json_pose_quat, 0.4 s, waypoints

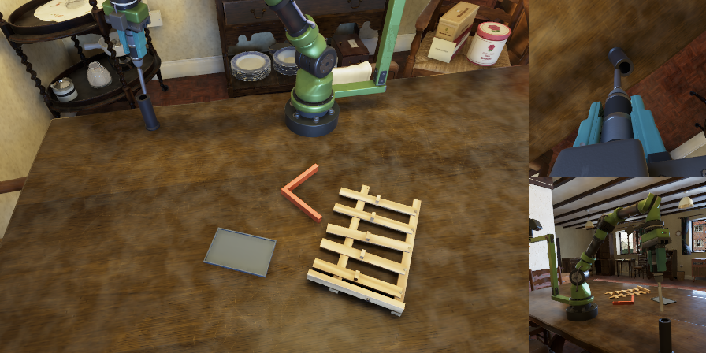R -37 -477 1036, -8 -11 -99, -45 -88 13, 29. Camera 884 -242 1508, -66 6 -74, 14 99 -4
{"arm": {"position": [-0.037, -0.477, 1.036], "rotation": [0.063, 0.970, -0.233, -0.028], "gripper": 0.029}}

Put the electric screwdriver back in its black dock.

{"arm": {"position": [-0.049, -0.487, 1.032], "rotation": [0.069, 0.964, -0.257, -0.019], "gripper": 0.000}}
